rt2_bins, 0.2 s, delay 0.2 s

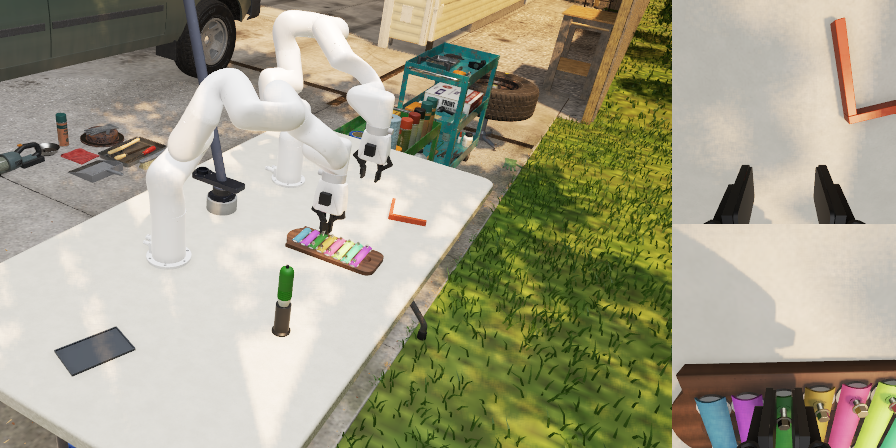R 367 48 50, 4 -16 -99, 100 4 4, 11. L 390 301 150, 0 0 -100, 100 4 0, 45. Camera 1058 -1475 1010, -35 80 -49, 88 46 12

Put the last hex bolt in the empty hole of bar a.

0 128 128 128 128 128 128 234 128 128 128 128 128 128 127
